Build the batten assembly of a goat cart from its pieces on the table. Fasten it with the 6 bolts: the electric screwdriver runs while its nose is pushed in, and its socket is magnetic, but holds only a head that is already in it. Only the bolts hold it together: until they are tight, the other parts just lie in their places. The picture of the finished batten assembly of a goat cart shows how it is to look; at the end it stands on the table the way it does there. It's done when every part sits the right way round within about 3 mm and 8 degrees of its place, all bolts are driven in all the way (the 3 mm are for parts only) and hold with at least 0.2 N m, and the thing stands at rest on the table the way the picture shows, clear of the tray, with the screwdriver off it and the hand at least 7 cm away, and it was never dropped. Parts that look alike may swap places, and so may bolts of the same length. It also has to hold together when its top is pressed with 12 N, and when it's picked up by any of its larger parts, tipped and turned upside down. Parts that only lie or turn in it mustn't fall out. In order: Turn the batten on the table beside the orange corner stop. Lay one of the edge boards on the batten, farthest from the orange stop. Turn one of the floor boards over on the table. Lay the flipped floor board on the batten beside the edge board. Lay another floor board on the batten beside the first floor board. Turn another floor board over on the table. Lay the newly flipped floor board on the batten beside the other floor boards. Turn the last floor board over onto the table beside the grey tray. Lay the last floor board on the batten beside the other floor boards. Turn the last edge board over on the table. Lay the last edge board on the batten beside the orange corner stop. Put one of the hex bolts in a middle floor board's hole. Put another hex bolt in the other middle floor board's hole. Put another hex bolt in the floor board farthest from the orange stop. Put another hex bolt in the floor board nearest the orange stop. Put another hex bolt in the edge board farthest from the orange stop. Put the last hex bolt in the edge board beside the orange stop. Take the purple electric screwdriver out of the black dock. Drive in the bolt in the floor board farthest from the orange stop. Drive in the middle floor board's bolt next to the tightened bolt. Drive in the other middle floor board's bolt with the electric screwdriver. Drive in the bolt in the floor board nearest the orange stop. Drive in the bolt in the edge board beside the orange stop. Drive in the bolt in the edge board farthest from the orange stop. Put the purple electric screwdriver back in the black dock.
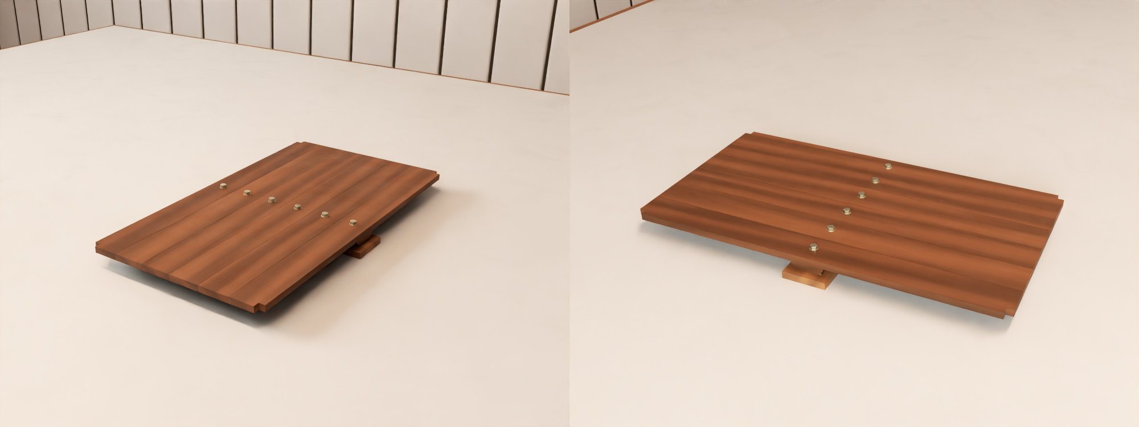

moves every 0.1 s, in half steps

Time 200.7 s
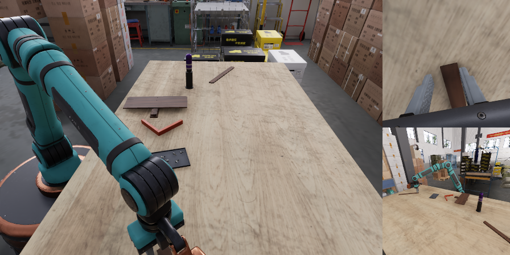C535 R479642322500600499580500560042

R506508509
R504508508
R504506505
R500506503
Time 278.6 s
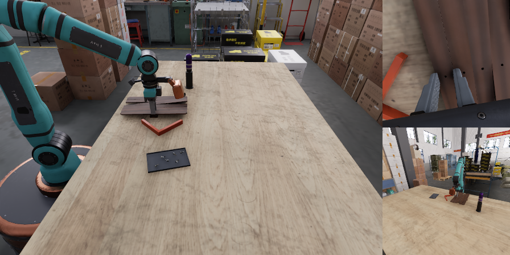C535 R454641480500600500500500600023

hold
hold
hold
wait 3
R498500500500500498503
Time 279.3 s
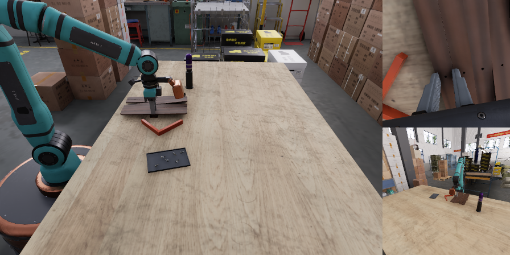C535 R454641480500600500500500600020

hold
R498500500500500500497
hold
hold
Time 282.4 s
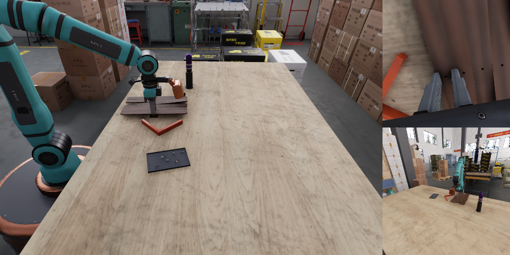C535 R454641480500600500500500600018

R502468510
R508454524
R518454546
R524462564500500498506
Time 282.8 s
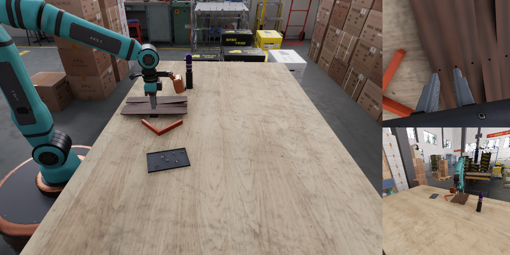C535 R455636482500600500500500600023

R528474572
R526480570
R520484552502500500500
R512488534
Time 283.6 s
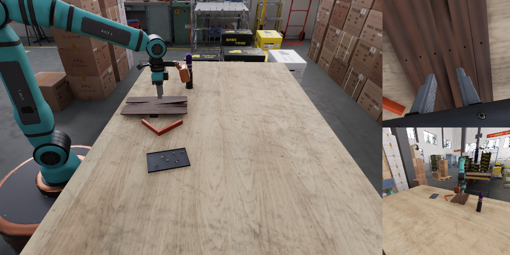C535 R461630498500600500500500600033

hold
hold
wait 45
E500502
E500516
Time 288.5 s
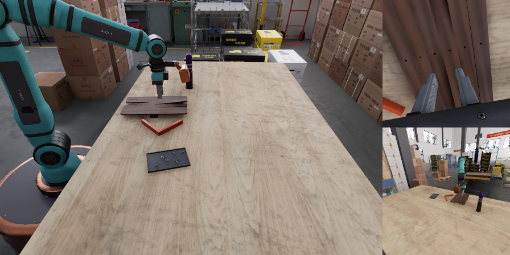C535 R461630498500600500500500600030

E500541
E500575
E500608
E500636
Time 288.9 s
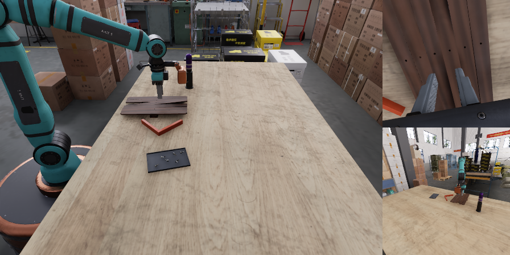C535 R461630498500600500500500600030

E500654
E500661
E500656
E500639
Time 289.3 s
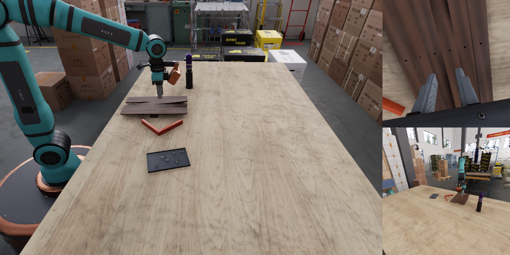C535 R461630498500600500500500600030

E500612
E500577
hold
hold
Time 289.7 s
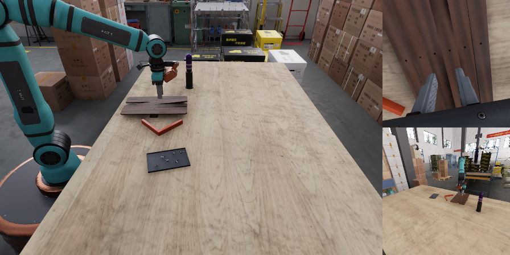C535 R461630498500600500500500600030

hold
hold
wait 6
R498492498
R496482498
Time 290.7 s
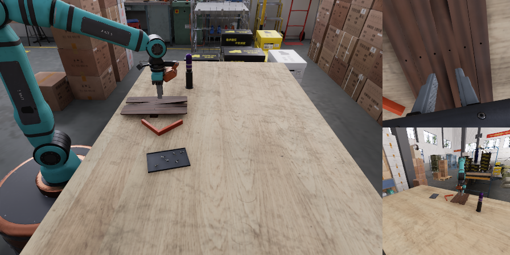C535 R461630498500600500500500600030

R498462490500496502500
R500438478500492504500
R508438448500482510540
R516460412500472518540
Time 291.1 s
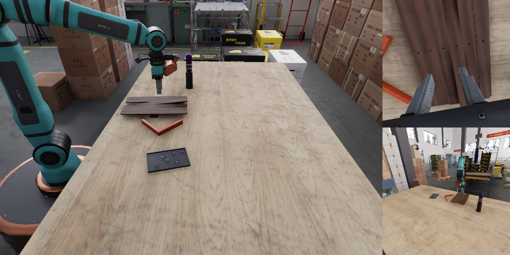C535 R462621492497600500493500600051

R521492385497460524540
R522512373493452530530
R518518369489446531500
R519520367486444532500
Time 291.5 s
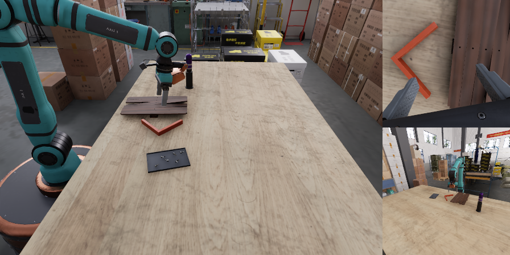C535 R466622471481598493465500594092

R522522362483440532500
R522522360480438533500
R521524357476436533500
R521522360472436527500
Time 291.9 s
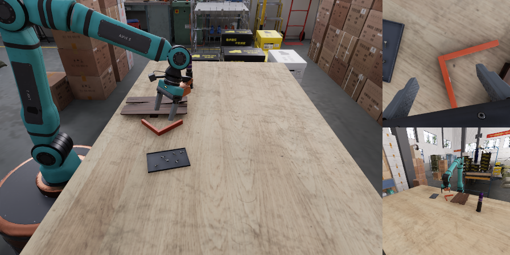C535 R470627446469591473433499575092

R521520363473438524500
R523518363472442520500
R525518366473450518500
R525518377476460512500
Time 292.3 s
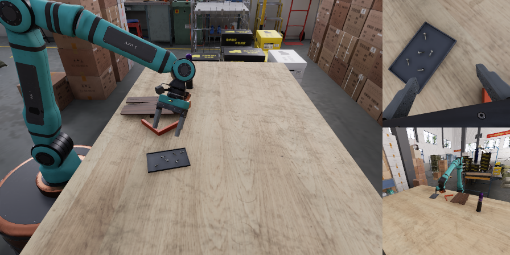C535 R474630422471582450413499549092

R522516400482470509500
R516510428488480504500
R509504458492488502500
R504500481
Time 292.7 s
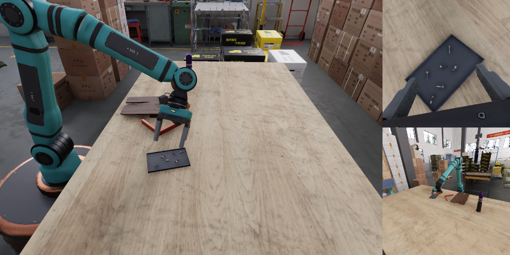C535 R477632410475577442408499539092

hold
hold
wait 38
R498496501
R497486499
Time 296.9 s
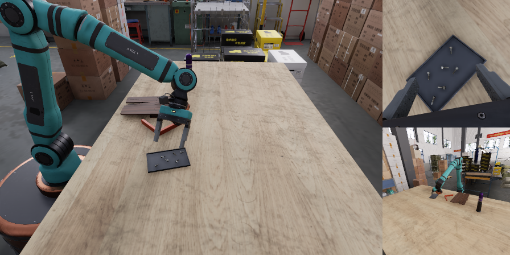C535 R477632410475577441408500538092

R499474498500498500460
R507472501497482499460
R517480504494460500460
R519496505490438502460
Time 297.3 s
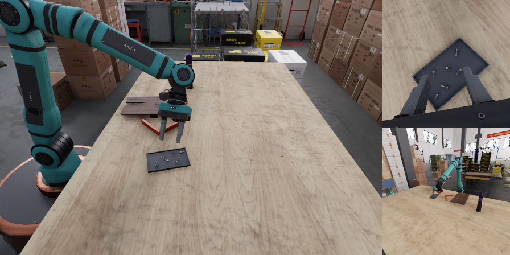C535 R479629410484576436403500525041

R518508505488422502473
R513518503488414500500
R508522503488410497500
R506522502488412495500
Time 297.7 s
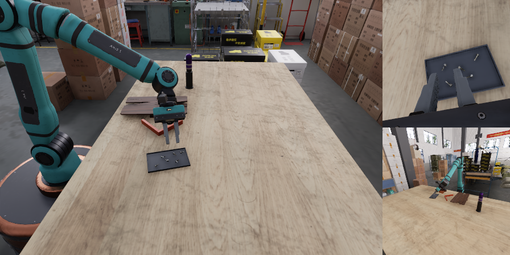C535 R482632410518570431403500475025

R504522501489412494500
R502522501490418492500
R499526502492428494500
R498528503496452495500
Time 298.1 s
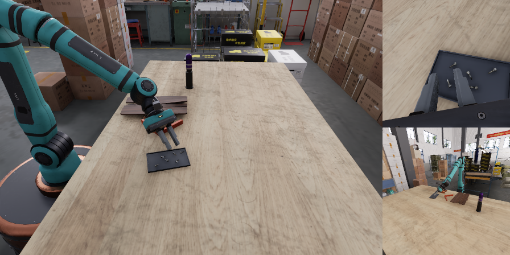C535 R482636410551565443425500434025

R497528503497474497500
R497520503
hold
hold
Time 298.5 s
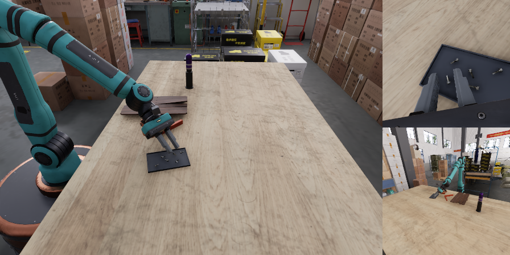C535 R482640410555564446430500428025

hold
hold
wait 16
R499500501501496499487
R500504500501488499500
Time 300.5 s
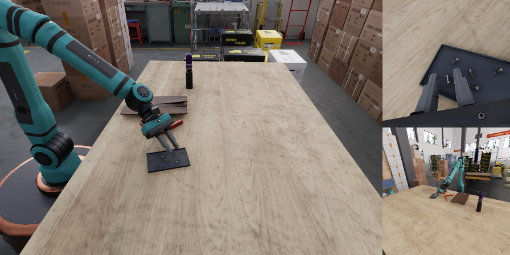C535 R482640410556564447431501428013

R500508500500484500500
R500510500500486500500
R500510503
R498508501
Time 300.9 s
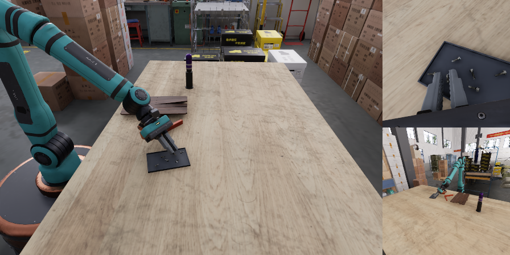C535 R482642410559564452436501423012

R498508501
R497506500
R497506500
hold
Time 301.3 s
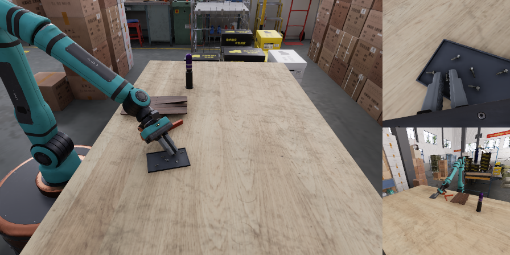C535 R482643410559564452436501423011

hold
hold
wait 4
R498500501500500500488
hold
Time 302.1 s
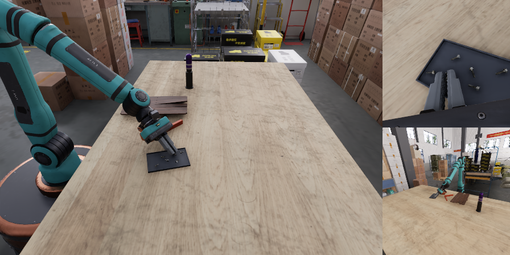C535 R482643410559564451436501423006

hold
hold
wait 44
R498492501
R498480501501502502500
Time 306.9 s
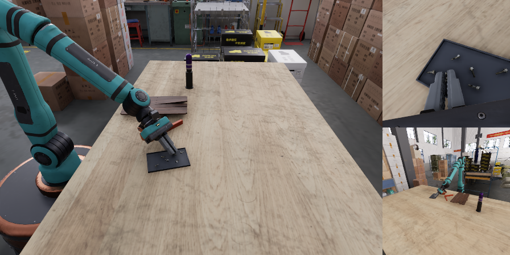C535 R482643410559564451436501423006

R498454507504510505500
R495430519508524509500
R488418544517540514500
R477422570525556521500
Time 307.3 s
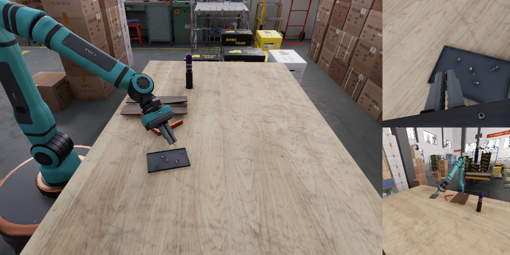C535 R481632415548570447425501434006

R468440591533566523500
R466458601538572523500
R465476603542574520500
R465488599544576515500
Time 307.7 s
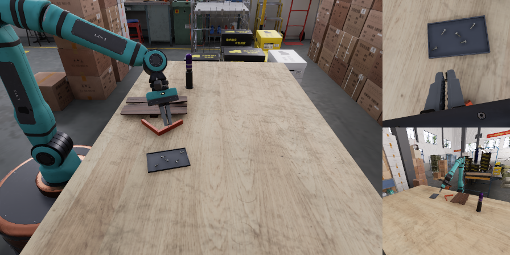C535 R476625432516586452404501471006

R465494596543576509500
R468498591544576504500
R470498589544576499500
R472498584546576494500
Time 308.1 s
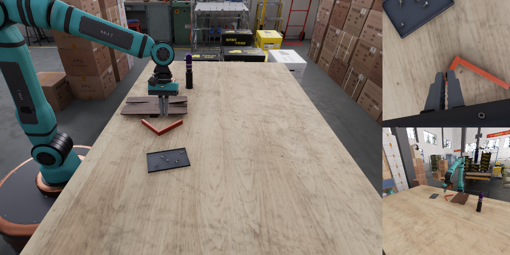C535 R470625448496596474401501517006

R471496584543576487500
R468494583541576482500
R468496588539576478500
R470496588539576474500
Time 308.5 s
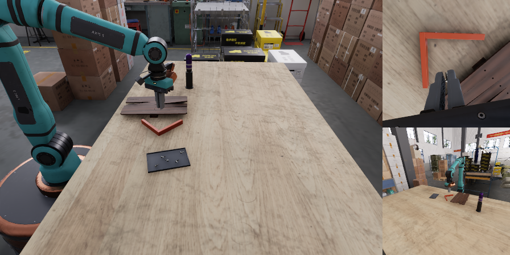C535 R465624463501600499419501559006

R472498592535576470500
R473498593532576466500
R469502598525576463500
R468504601522574461500
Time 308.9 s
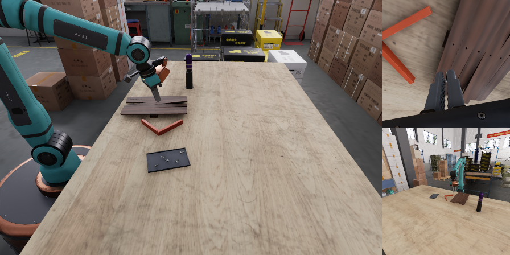C535 R461624479523597511454501589006

R467510599515568463500
R470514592511558466500
R473522582508550469500
R479534571506542473500
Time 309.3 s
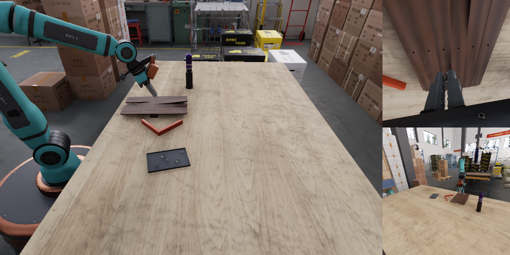C535 R456627495545589505488500599006

R483544556505534479500
R491544535503520488500
R495534516500510494500
R498518502
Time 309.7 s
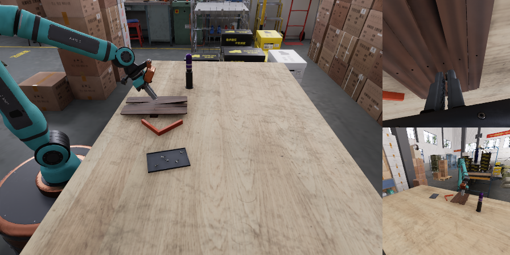C535 R454634501552586501500499600006

R498506498500500500500
hold
hold
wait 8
R498500500
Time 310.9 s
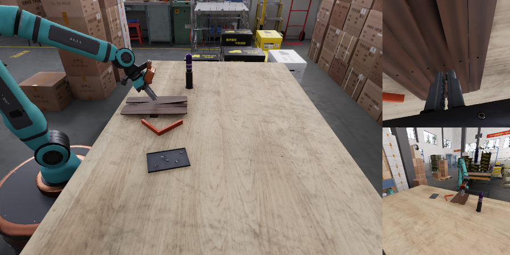C535 R454635501551586501500499600006

R494504500
R492508498
R490510498500500502500
R492508498
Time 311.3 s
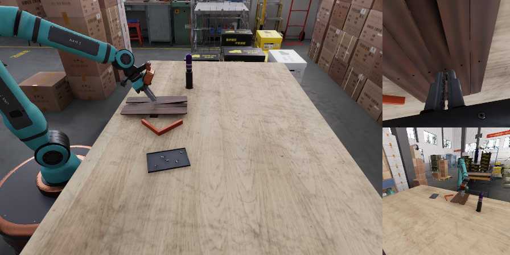C535 R453637501551586501500499600006

R496508500
R498506500
R500506500
hold
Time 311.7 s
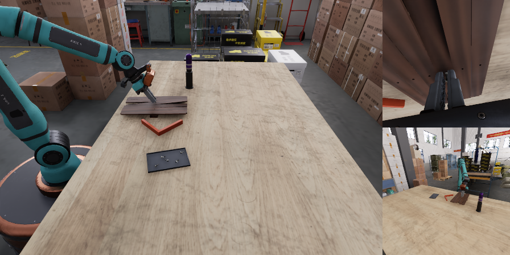C535 R453638501551586501500499600006

R498500502
hold
R496498500
hold
